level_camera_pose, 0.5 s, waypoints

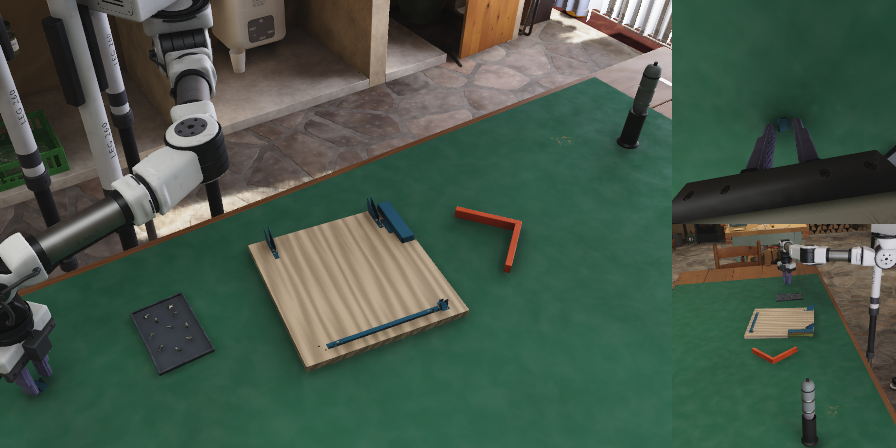R -467 874 607, 0 100 0, 26 0 96, 26. Base. Camera 896, 0 67 74, 100 0 0
R383719402500600500526500596026 B500500500

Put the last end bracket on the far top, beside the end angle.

R383719402500600500526500596022
